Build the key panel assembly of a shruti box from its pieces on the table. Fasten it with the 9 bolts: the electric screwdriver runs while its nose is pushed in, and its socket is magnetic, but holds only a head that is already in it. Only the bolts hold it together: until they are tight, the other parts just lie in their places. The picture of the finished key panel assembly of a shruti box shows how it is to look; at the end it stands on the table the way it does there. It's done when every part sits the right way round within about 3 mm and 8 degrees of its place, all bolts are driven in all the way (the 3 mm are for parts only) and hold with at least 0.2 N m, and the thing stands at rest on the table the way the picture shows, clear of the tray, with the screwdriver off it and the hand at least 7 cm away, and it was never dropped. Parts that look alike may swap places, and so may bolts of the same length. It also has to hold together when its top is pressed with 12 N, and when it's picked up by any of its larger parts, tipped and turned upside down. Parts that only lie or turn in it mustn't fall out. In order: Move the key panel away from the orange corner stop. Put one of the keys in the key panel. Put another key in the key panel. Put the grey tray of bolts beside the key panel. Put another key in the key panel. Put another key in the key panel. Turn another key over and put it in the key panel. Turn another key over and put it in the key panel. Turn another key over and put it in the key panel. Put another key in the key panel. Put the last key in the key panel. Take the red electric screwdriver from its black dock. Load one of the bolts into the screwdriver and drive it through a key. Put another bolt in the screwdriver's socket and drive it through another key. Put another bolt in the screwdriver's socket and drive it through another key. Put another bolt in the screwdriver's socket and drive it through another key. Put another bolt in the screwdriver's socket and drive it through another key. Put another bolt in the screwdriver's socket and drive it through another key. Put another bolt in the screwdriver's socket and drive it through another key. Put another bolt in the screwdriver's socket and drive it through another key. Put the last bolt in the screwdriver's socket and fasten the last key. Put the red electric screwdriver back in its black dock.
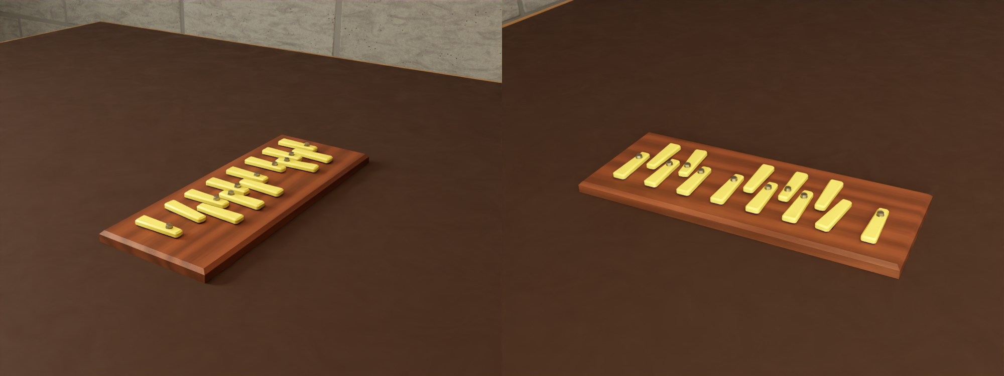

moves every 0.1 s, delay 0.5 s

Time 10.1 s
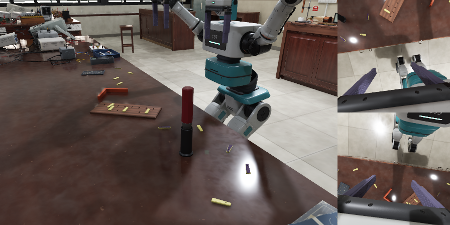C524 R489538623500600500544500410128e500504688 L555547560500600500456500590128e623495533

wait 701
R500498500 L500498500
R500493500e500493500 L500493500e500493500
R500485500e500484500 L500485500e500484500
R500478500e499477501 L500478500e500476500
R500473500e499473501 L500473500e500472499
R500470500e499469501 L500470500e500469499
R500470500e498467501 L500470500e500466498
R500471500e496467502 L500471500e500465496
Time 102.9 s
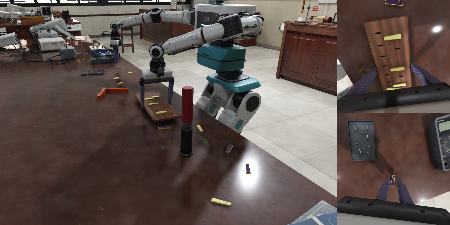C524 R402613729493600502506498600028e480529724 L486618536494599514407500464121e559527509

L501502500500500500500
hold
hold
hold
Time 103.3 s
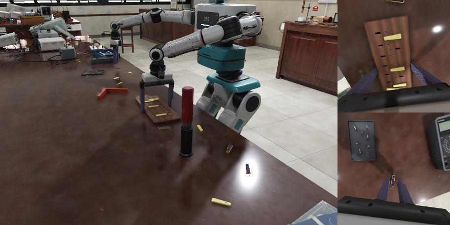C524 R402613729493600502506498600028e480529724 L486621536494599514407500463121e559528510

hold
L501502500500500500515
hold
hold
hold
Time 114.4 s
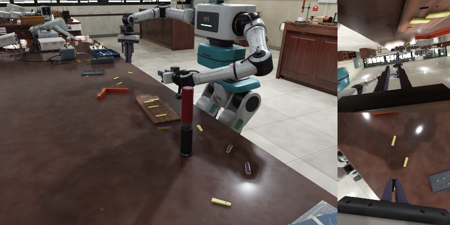C524 R433600677495599489405499532010e489522736 L492588581456511589410500456027e591560504

R528493451473494493500
R528493451471496492500
R528492451471496491500
R528491452471496491500e501515503
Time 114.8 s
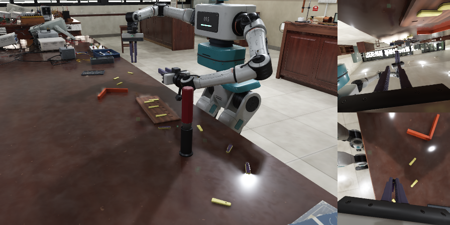C524 R447595657502599484401500484010e485519731 L492586584455500589411500455027e592563506

R527490454471496490500
R527489455471496490500
R526489455471497489500
R527488455472497489500
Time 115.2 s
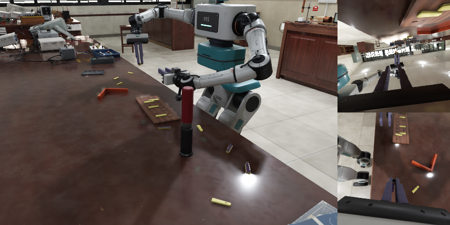C524 R460592636515586451404500471010e487523733 L492586584455500590410500455027e592563506

R527487456472496488500
R525488460474496488500e492542475
R522491465476497489500
R517493474482498492500
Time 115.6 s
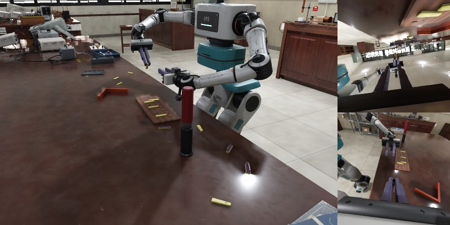C524 R471588618528560425406500465010e485531732 L492586584455500590410500455027e591563506

R512495483488499495500
R507497492494500497500
hold
hold
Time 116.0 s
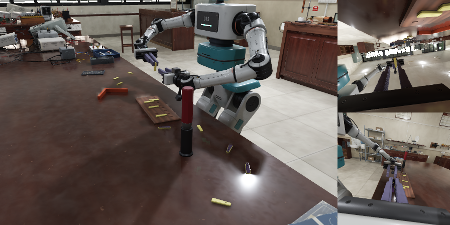C524 R484582596542515411410500457010e481547723 L492586584455500590410500455027e592563506

R500500500
hold
hold
hold
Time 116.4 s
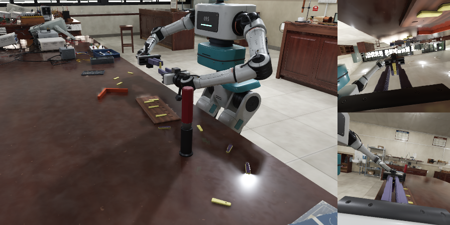C524 R490580588544493411410500455010e481559716 L492586584455500590410500455027e592563506

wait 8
L499500502
L498500505
L497499508500499500500
L495499509
L495500509
L496500507499500500500
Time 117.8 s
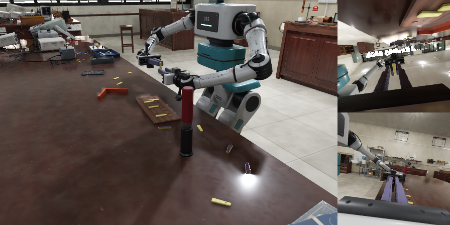C524 R490580588544493411410500456010e482559716 L492586584455500590410500455027e591563506

L497500505
hold
L500500501
L500500500500500500473
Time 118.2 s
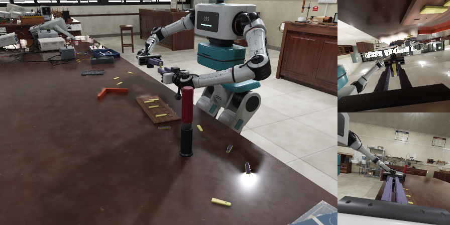C524 R490580588544493411410500456010e482559716 L491586587455500589411500455027e590564506

hold
hold
hold
hold
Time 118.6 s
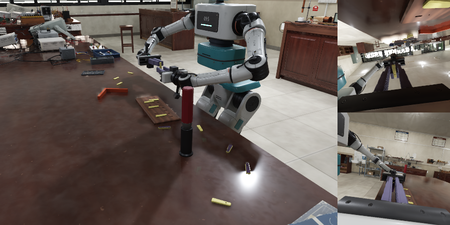C524 R490580588544493411410500456010e482559716 L490586589455501589411499455027e589565507

hold
hold
hold
hold
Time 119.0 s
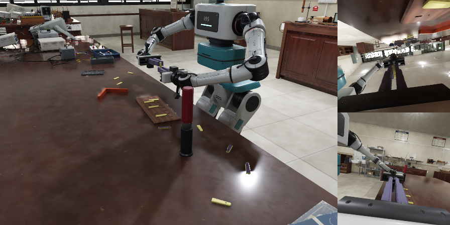C524 R490580588544493411410500456010e482559716 L490586589455501589411499455012e589565507

hold
R500500499500500500517
hold
hold
R500500500
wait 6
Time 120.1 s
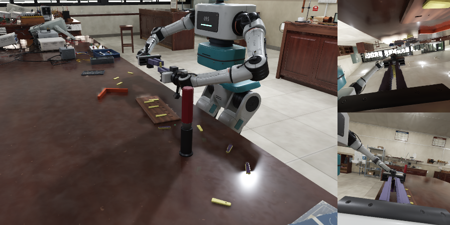C524 R490580588544493411410500455027e481559716 L490586589455501589411499455012e589565507

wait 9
R498500503 L502499496
R496500509 L504498491
R492501518502500501500 L505499486498499498500
R490502527506500503500 L506502482494499496500
R488505536513500507500e504467527 L504505483486498493500
R489509543521499510500 L501508486478496488500
R488512547525500512500 L499510487474495485500
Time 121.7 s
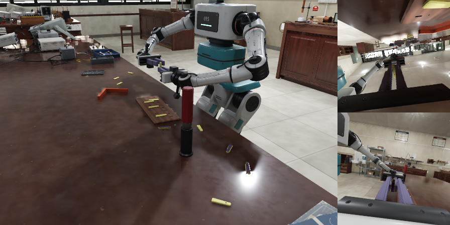C524 R490580588544493411410500455027e482559716 L490586589455501589411499455012e589564507

R487513548526500513500 L499510486473495485500e487445491
R486514549527499513500 L499510485473495484500
R485514550528499513500 L499509483474495483500
R484513552528499513500 L500508481474494482500
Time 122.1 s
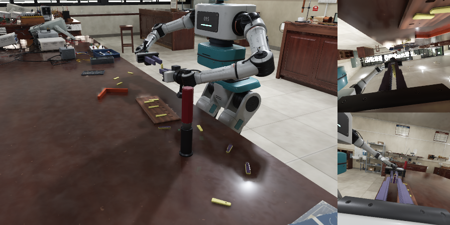C524 R486581599544504410410500456027e483551725 L492587582453513588412500453012e593557503

R484511554527499513500 L501507481474494482500
R483510555527499514500 L501507480474494482500
R483509555528500514500 L501507480475494481500e457458526
R483508554528500513500 L502507479477493481500
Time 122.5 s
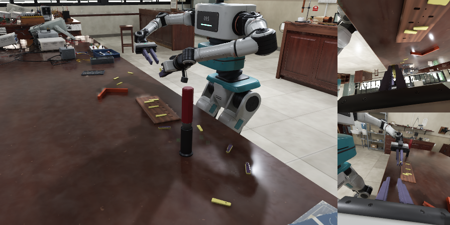C524 R480586620539545420410500456027e490535737 L492591576455555571415500447012e588535499

R482508555527500513500 L503506478479491482500
R483507552526499512500 L502506476486483487500
R485506547524500511500 L501507473493475493500
R489504535519500509500 L502510469497471496500
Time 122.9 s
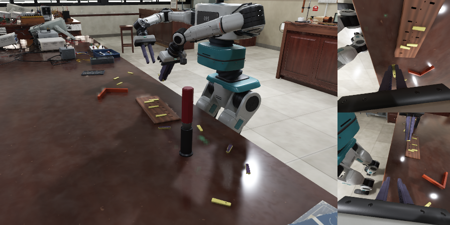C524 R473591643527579445410499455027e496530743 L492595568469586540420500440012e574515504

R494503522513499506500 L504511468498469497500e507508492
R497502511507499502500 L504512469498469497500
R499501504 L504512468499469497500e507514491
Re500497500 L505512468499469497500
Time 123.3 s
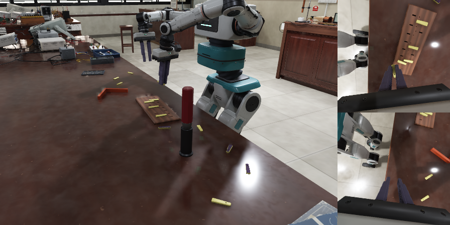C524 R465595667509597480410499456027e498529745 L493598559490599510431500427012e560504515

L505512468500469497500e506511493
L504511471500471497500e505515493
R500500500 L503511476500472496500e503517494
L502512482500480497500
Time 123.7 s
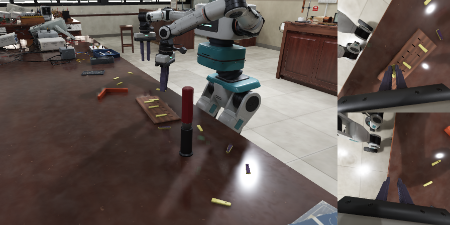C524 R462596678500600499410500456027e497529744 L494603545493600502470500404012e561506512

L502515489500489499500
L501515495
L500513498
L499509500
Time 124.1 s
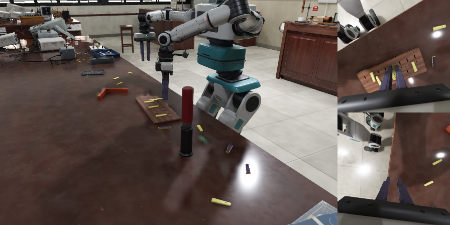C524 R462596678500600500410500455027e497529744 L496608531497600500516500401012e564512509

hold
hold
hold
hold
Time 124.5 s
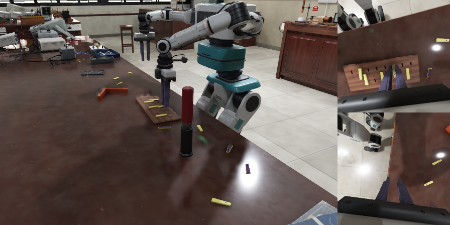C524 R462596678500600500410500455027e497528744 L497614525500600500536500407012e564516508

hold
hold
hold
hold
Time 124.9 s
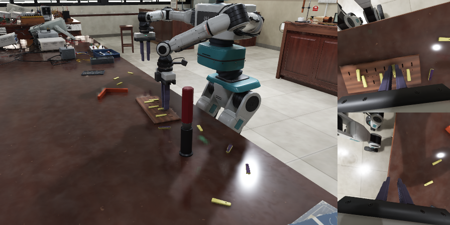C524 R462596678500600500410500455027e497528744 L496616525500600500536500407012e563517508

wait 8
L500503500500499500500
L500506500
L500507500
L500506500
hold
hold
hold
hold
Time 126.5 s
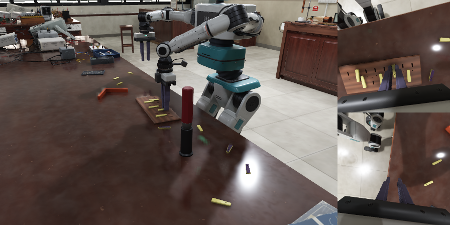C524 R462596678500600500410500455027e497528744 L496618525500600500537500407012e563518508

hold
hold
hold
hold
hold
hold
hold
hold
hold
hold
hold
hold
L500502501
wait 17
L501502502
hold
hold
hold
hold
hold
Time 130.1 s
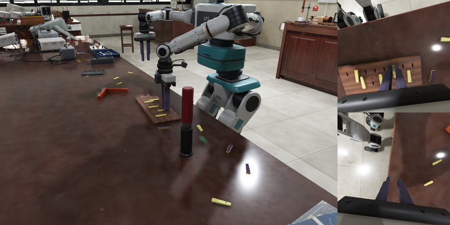C524 R462596678500600500410500455027e497528744 L496619525500600500537500407012e563519508

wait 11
L501501501500500500515
L501501501500500500511
hold
hold
hold
hold
hold
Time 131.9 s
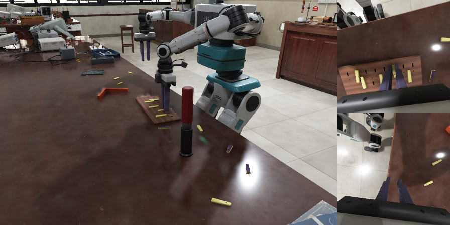C524 R462596678500600500410500455027e497528744 L496619525499600499537500407012e563518508

hold
hold
hold
hold
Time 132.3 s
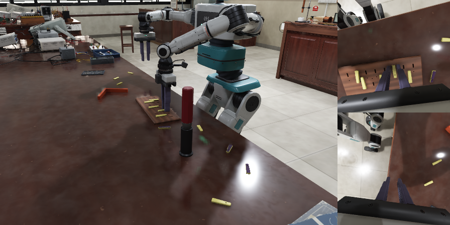C524 R462596678500600500410500455027e497528744 L497619526500600500537500407023e563519508

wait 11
L500496500
L500489500
L503481497500499500500
L507475494500496500500
L513481486500486499500
L519492478501476499505
L523500473501470500500
L525502471500469500500e532511487
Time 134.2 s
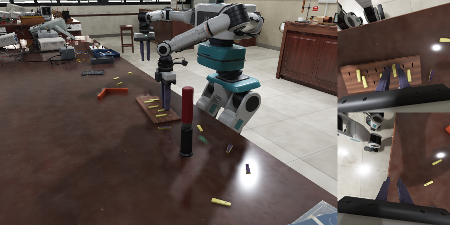C524 R462596678500600500410500455027e497528744 L497616525499600500537500407023e564518508

L526502470500469500500
L527502469500469499500
L526501470499470499500
L527502471499470499500e530511494
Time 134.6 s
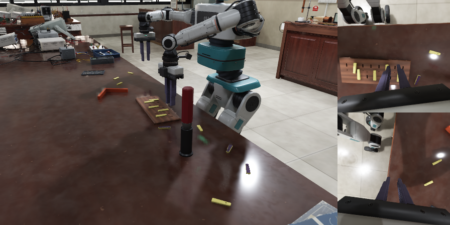C524 R462596678500600500410500455027e497528744 L503609518500600500559500420023e571514505

L527502471500469500500
L527502471500469500500
L524501473500472500500
L521502477499475499500
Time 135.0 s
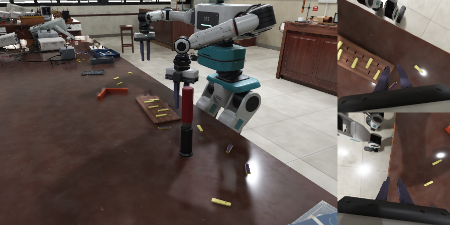C524 R462596678500600500410500455027e497528744 L515610505500600500590500456028e585518500

L513506485499484499500
L506509494500494500500
L502507499500499500500
hold
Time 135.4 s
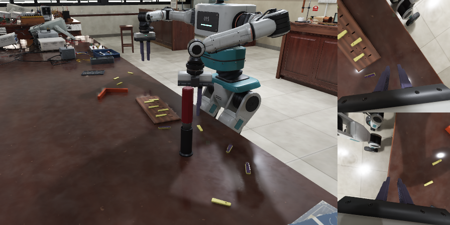C524 R462596678500600500410500455027e497528744 L527611492499600500600501500028e598522498

hold
hold
hold
hold
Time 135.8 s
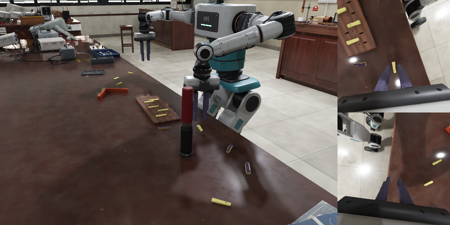C524 R462596678500600500410500455027e497528744 L532613487500600500598500520028e603524498

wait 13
L500504500
L500508500
L500513500
L499516501
L499515501
L500511500
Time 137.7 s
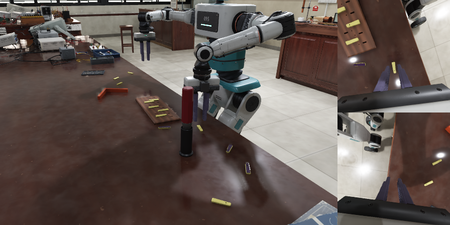C524 R462596678500600500410500455027e497528744 L532614487500600500598500520028e603524498

hold
hold
L500500500500500500472
hold
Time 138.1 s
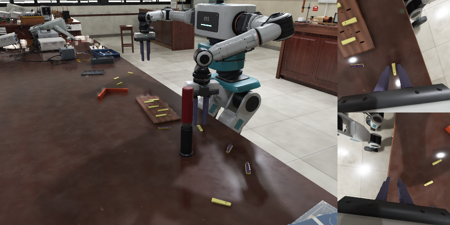C524 R462596678500600500410500455027e497528744 L532619487500600500598500520028e602525498

hold
hold
hold
hold
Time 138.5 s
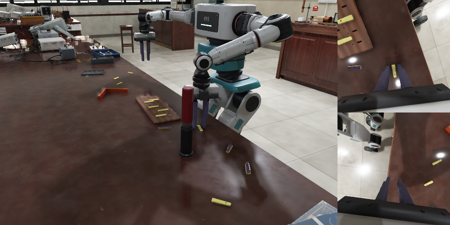C524 R462596678500600500410500455027e497528744 L532622487500600500598500520028e601526498

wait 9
L500499500
L500495500
L499488500
L497480502
L494477505500503500500
L489482510500514500500
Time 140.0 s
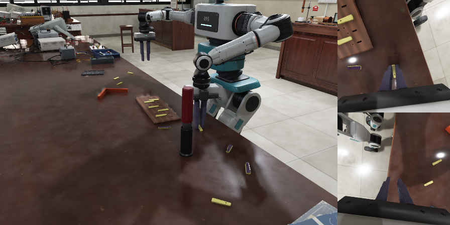C524 R462596678500600500410500455027e497528744 L532622487500600500598500520012e601526498

L484490515500524499500
L480496518500529499500
L477499520500530500500
L477499521501529501500
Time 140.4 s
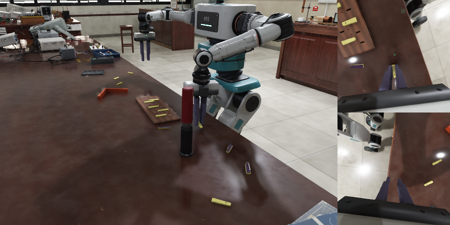C524 R462596678500600500410500455027e497528744 L531617487500600500598500520012e602525498

L477499522501529501500
L476499523500529501500e475495504
L476499523500529500500
L477498522500530500500
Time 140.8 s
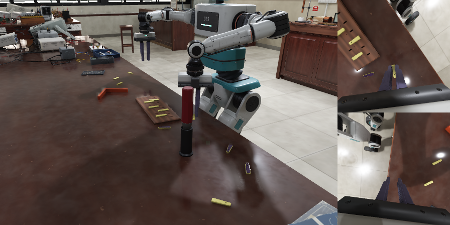C524 R462596678500600500410500455027e497528744 L526611492500600499600499495012e597523498

L478498521500530500500
L479499520500529501500
L481501518500526501500
L486508514500518500500
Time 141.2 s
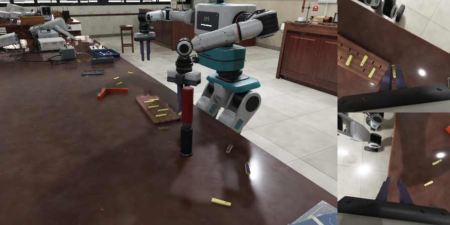C524 R462596678500600500410500455027e497528744 L514611503500600500585500447012e587522499

L492513510500510500500
L496514505
L499512502
L500507500
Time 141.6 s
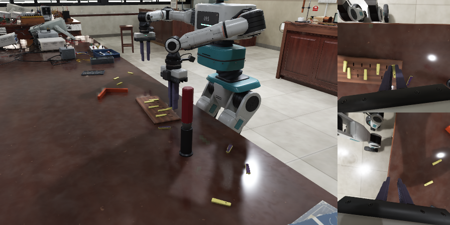C524 R462596678500600500410500455027e497528744 L504610512500600500553500415012e576521502

hold
hold
hold
hold
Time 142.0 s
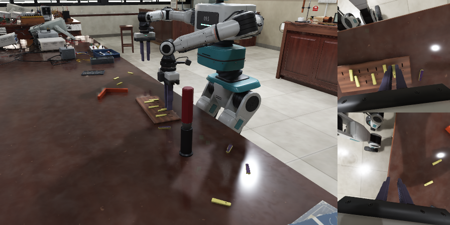C524 R462596678500600500411500455027e497528744 L500615517500600500537500407012e571524504

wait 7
L500500500500501500500
hold
hold
hold
L500502500500499500500
L500505500
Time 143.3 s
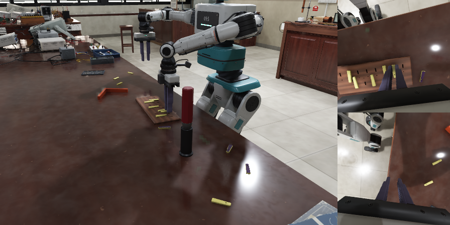C524 R462596678500600500410500455027e497528744 L500617517500600499537500407012e571524504

L500507500
L500506500
L500503500
hold
hold
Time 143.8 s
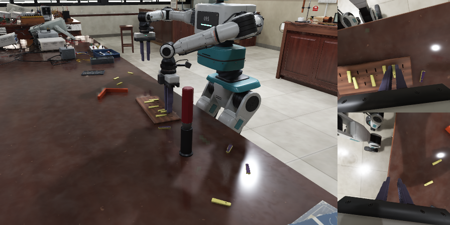C524 R462596678500600500410500455027e497528744 L500617517499600499537500407012e571525504

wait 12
L500501500500500500515
L500501500500500500511
hold
hold
hold
hold
hold
